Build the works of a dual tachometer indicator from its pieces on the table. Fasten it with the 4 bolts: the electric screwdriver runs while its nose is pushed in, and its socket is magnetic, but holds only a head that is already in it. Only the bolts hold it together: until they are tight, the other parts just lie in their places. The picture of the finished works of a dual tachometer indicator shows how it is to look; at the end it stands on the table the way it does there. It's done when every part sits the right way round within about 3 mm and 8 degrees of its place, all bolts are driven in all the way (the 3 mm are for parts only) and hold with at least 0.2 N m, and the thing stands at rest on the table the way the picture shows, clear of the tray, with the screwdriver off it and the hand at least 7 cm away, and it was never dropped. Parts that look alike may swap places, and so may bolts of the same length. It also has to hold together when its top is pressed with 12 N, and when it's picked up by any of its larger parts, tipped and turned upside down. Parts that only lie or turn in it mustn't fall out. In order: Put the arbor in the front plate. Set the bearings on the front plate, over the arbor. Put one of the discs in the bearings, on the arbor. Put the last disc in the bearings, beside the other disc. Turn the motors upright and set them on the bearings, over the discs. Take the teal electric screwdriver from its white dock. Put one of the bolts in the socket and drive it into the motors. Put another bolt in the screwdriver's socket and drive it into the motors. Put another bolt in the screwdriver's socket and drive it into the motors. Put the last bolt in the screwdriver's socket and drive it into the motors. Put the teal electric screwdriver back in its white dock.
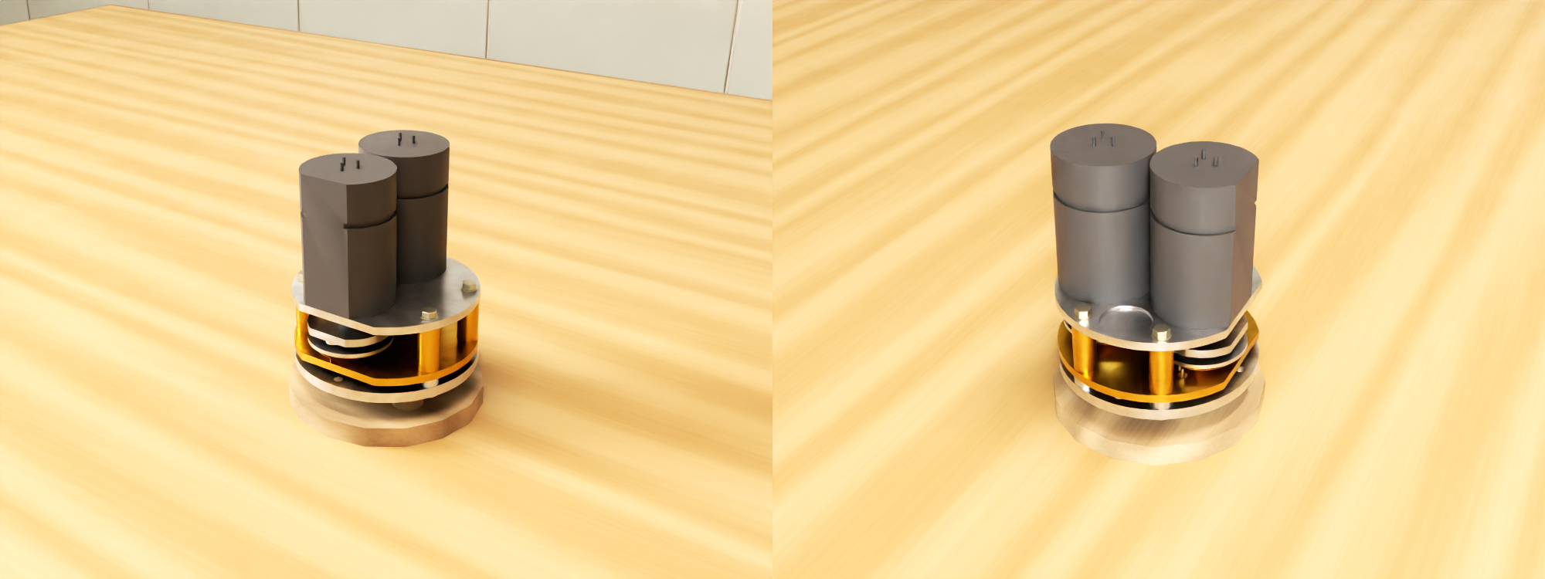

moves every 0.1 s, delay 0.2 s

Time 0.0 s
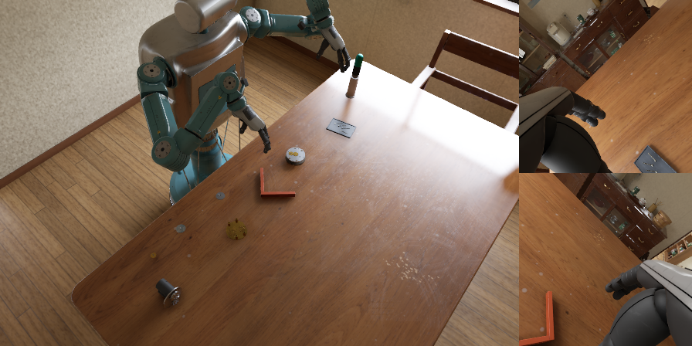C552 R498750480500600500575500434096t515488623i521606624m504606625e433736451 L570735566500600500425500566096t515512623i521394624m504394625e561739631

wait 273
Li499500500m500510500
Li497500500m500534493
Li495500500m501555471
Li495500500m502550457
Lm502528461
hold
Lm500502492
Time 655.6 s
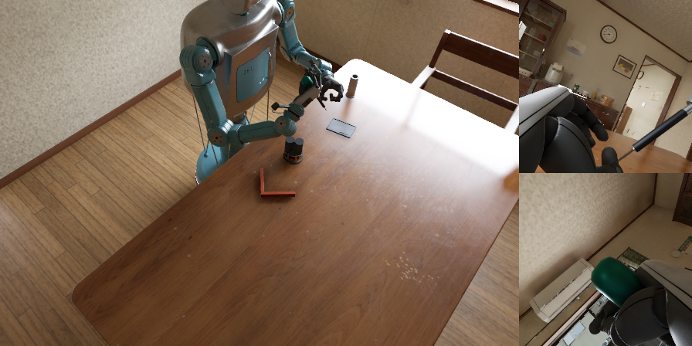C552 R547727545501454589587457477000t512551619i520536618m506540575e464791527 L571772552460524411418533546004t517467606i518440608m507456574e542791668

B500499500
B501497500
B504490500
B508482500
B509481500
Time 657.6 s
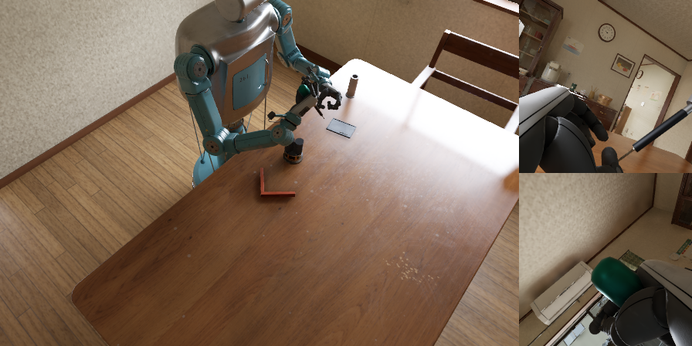C552 R543727533501454589587457477000t512551619i520536618m506540575e460791514 L567772540460524411418533546004t517467606i518440608m507456574e538791656

B503493500
B504492500
B504492500
B504491500
B504491500
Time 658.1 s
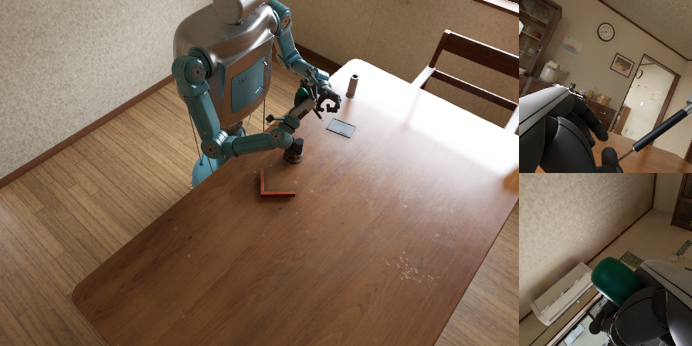C552 R542727529501454589587457477000t512551619i520536618m506540575e459791510 L566772535460524411418533546004t517467606i518440608m507456574e537791651

B504491500
B504491500
B504490500
B504490500
B505490500
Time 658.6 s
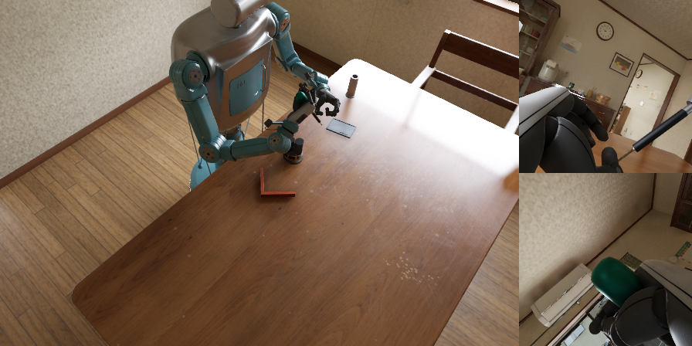C552 R540727523501454589587457477000t512551619i520536618m506540575e457791505 L564772530460524411418533546004t517467606i518440608m507456574e535791646

B505490500
B505490500
B504490500
B504490500
B504490500
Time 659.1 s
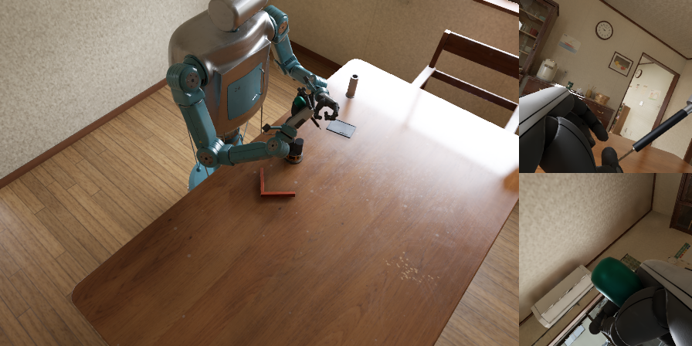C552 R539727517501454589587457477000t512551619i520536618m506540575e455791499 L563772524460524411418533546004t517467606i518440608m507456574e533791640

B505490500
B505491500
B504491500
B504491500
B504490500
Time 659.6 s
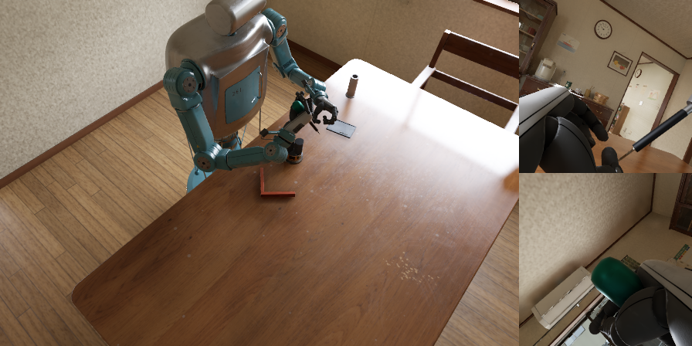C552 R537727512501454589587457477000t512551619i520536618m506540575e454791494 L561772518460524411418533546004t517467606i518440608m507456574e532791635

B504491499
B504491499
B504492500
B504492500
B503492500
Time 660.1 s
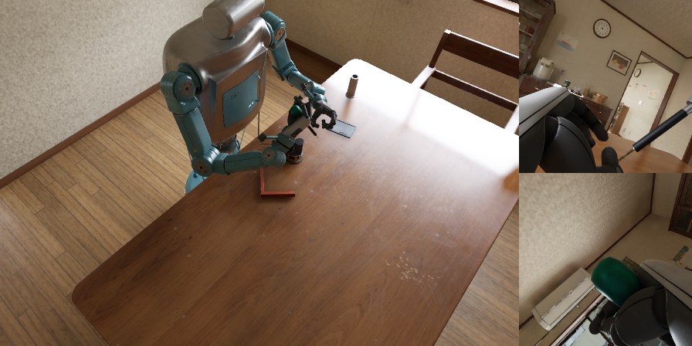C552 R535727507501454589587457477000t512551619i520536618m506540575e452791488 L559772513460524412418533546004t517467606i518440608m507456574e530791629

B503493500
B503493500
B503494500
B503494500
B502495500
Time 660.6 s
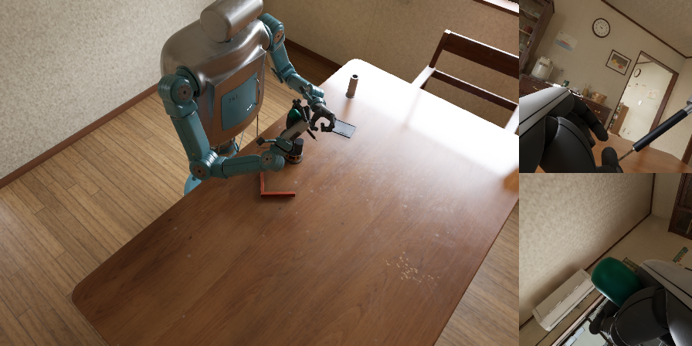C552 R534727503501454589587457477000t512551619i520536618m506540575e451791484 L558772509460524412418533546004t517467606i518440608m507456574e529791625

B502495500
B502495500
B502496500
B502497500
B501497500
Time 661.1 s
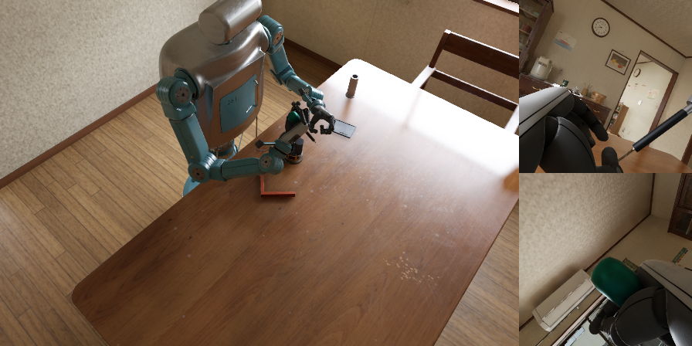C552 R533727500501454589587457477000t512551619i520536618m506540575e450791482 L557772506460524412418533546004t517467606i518440608m507456574e528791623

hold
B501499500
hold
B500499500
hold
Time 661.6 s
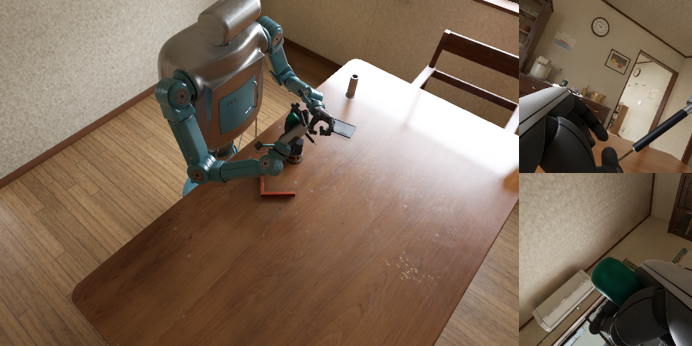C552 R533727499501454589587457477000t512551619i520536618m506540575e450791481 L557772505460524412418533546004t517467606i518440608m507456574e528791622

hold
hold
hold
hold
hold
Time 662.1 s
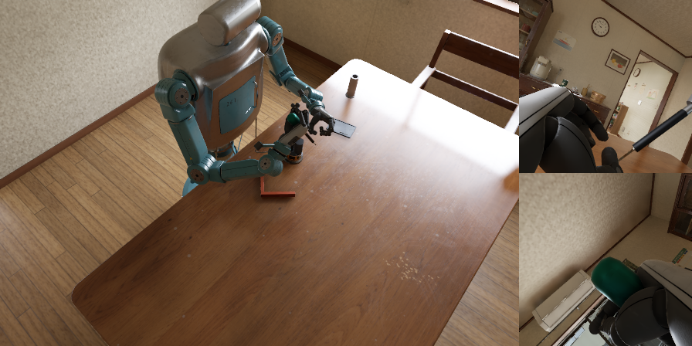C552 R532727498501454589587457477000t512551619i520536618m506540575e449791480 L556772505460524412418533546004t517467606i518440608m507456574e527791621

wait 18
R500499501499500500500
R501499503498499501500
R502497507496497504500
R504496511495496506500
R505495516493495508500
R506494520490493510500
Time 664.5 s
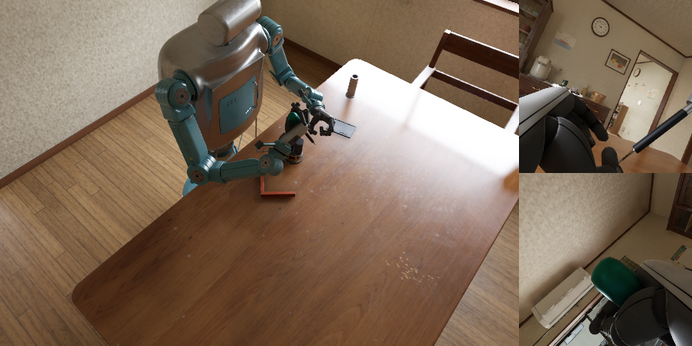C552 R533727500500457590589459481000t512551619i520536618m506540575e450789477 L556772505460524412418533546004t517467606i518440608m507456574e527791621

R507494522489492511500 L500501499501503499500t500499500i500501500
R506496524489492512500 L499503499503507498500t501497499i501503499m500500499
R506501526489492512500 L499505498505512497500t501494498i501505498m500500497
R505507528489492512500 L499507497507517496500t501494497i501506497
R504513527489492511500 L501509496509521495500t500501501i500499501m499500501e554470499
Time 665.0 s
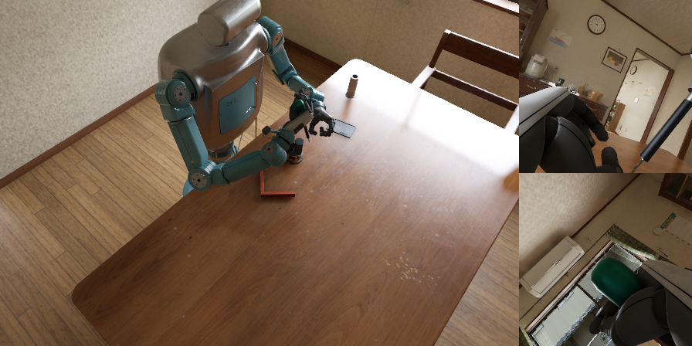C552 R536725512494472596597475499000t512551619i520536618m506540575e453781464 L556773505455527415422533552001t518465606i519441607m507456573e537787624

R502518526490493510500 L501510496510523494500i499497502
R500521521492495508500 L499509495510525493500t499504502
R499523514494496506500 L498508495510526493500m500500501
R500525508496498504500 L498507494509525492500
R500527503 L497507494507525491500
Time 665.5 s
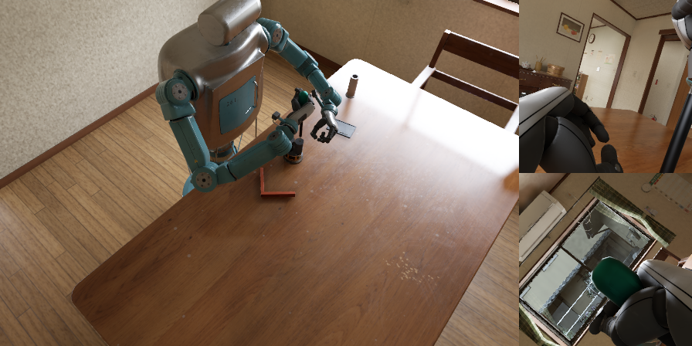C552 R537734525486485598599493513000t512551619i520536618m506540575e456777460 L555779503430545444452529583001t518465606i518441608m506456574e557777616

R500526501 L496506495506525490500
R500523500e494507505 L496504495505525489500
R500518500 L497503495504525488500
R499512500 L496503494503525487500
R499506500 L495503494502525487500
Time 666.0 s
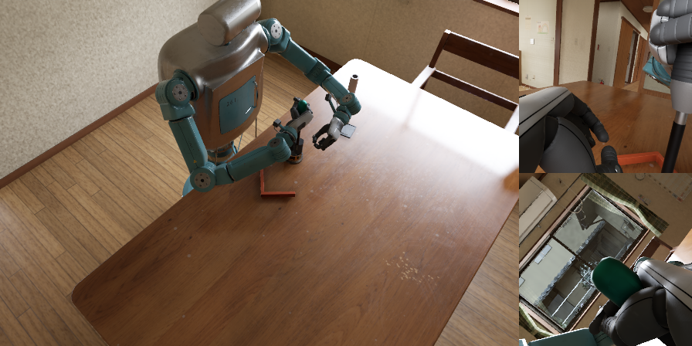C552 R537747526485486598599496515000t512551619i520536618m506540575e453781464 L553783502423562484498523597001t518465606i518441608m506456574e567772597

L495504494503525488500
R500500500 L495505494502524488500
L494507495501524488500
L494510496499525488500
L494513496497525488500
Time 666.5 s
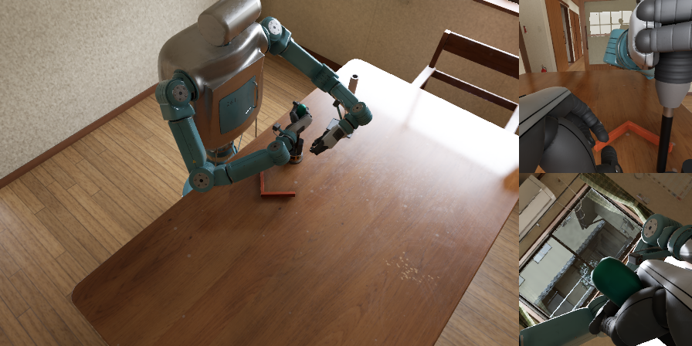C552 R537750526485487598599496515000t512551619i520536618m506540575e452782464 L551785501437576515540515590001t518465606i518441608m506456574e570765580

L493516496495525488500
L493518496494525489500
L493520497494524490500
L493522497494523490500e495490482
L495523498495520491500
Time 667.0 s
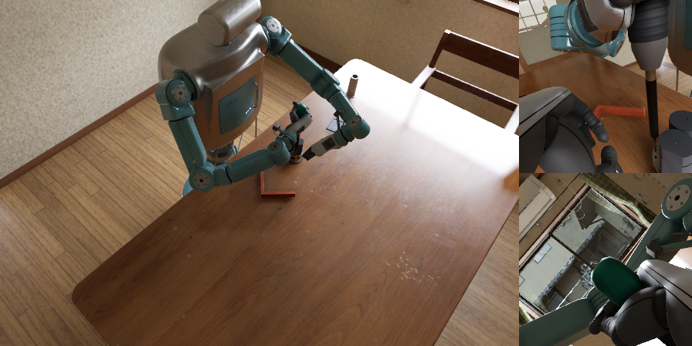C552 R537750526485487598599496515000t512551619i520536618m506540575e452782464 L549794499468589533581507559001t518465606i518441608m506456574e566759561

L497522499496516493500
L497520500497510496500
L498516500498505498500
L499510500499502499500
hold
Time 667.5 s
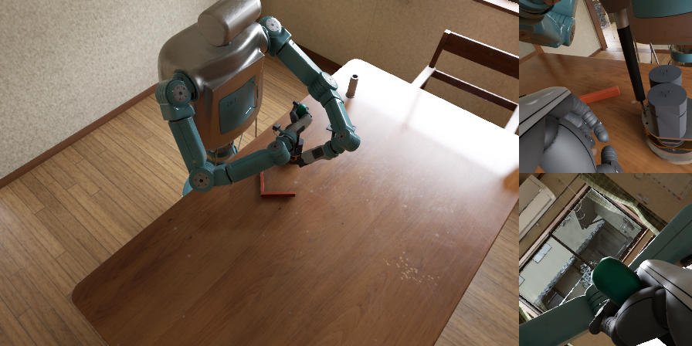C552 R537750526485487598599496515000t512551619i520536618m506540575e452782464 L548805498488594533594500533001t518465606i518441608m506456574e563758556

hold
hold
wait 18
R500500500
R500502500
R501503500
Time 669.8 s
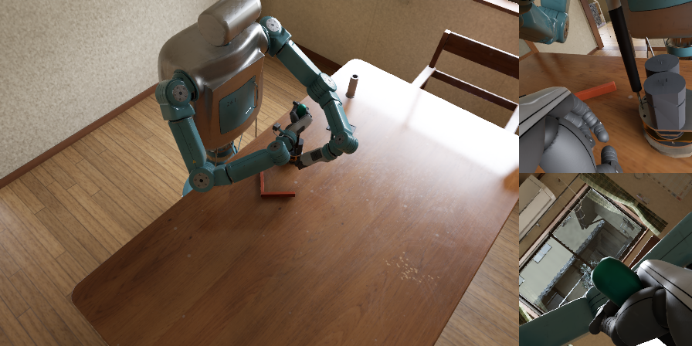C552 R537750526485487598599496515000t512551619i520536618m506540575e452782464 L547807498489594533595500532001t518465606i518441608m506456574e563758556

R501504500
R501504500
R501503500
R500502500
R500502500
